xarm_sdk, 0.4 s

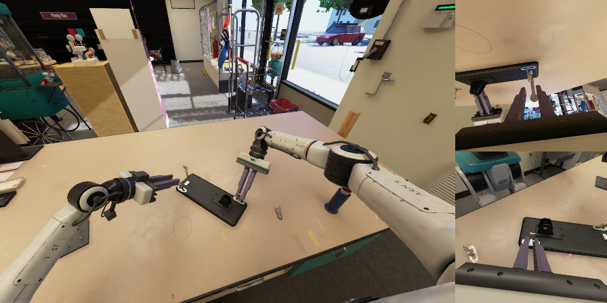R 485 -160 42, -46 49 -74, 74 67 -2, 12. L 578 91 105, 55 -59 -59, 73 68 0, 28. Base. Head -14 40. Camera 153 -21 568, 75 -19 -64, -25 -97 0
right.set_servo_cartesian([485.1, -160.1, 42.3, -178.6, -42.6, 131.2])
right.set_gripper_position(80)
left.set_servo_cartesian([577.9, 90.6, 105.2, -179.7, 54.0, 133.0])
left.set_gripper_position(183)
base.move(0.0, 0.0, 0.0)
head.move(-14.3, 39.7)

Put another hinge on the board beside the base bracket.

right.set_servo_cartesian([484.0, -160.3, 40.3, -178.7, -42.6, 131.2])
right.set_gripper_position(2)
left.set_servo_cartesian([577.8, 90.6, 105.3, -179.7, 54.0, 133.0])
